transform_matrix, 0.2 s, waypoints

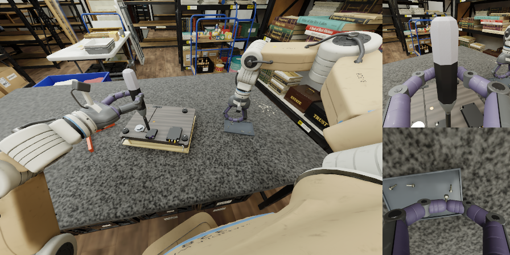R 415 -454 806, 0 6 -100, 77 64 3, 0, tips 0 -7 130, 0 6 130. L 495 -60 1033, 57 -82 -9, -82 -58 4, 25, tips 0 21 145, 0 -21 146. Base. Head -29 46. Camera 106 -42 1247, 61 -34 -72, -49 -87 0
right matrix: -0.640 0.769 -0.004 0.415 0.767 0.639 0.058 -0.454 0.047 0.035 -0.998 0.806; gripper: 0.000; thumb: 0.000 -0.007 0.130; index: 0.000 0.006 0.130
left matrix: 0.080 -0.816 0.572 0.495 -0.051 -0.577 -0.815 -0.060 0.996 0.036 -0.087 1.033; gripper: 0.025; thumb: 0.000 0.021 0.145; index: 0.000 -0.021 0.146
base: 0.000 0.000 0.000
head: -0.513 0.796

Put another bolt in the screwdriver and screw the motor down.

right matrix: -0.946 0.314 0.075 0.438 0.316 0.948 0.022 -0.412 -0.065 0.044 -0.997 0.830; thumb: 0.000 -0.005 0.129; index: 0.000 0.003 0.128
left matrix: 0.300 -0.762 0.573 0.552 0.063 -0.584 -0.809 -0.009 0.952 0.279 -0.128 1.031; gripper: 0.011; thumb: 0.000 -0.009 0.130; index: 0.000 0.023 0.119
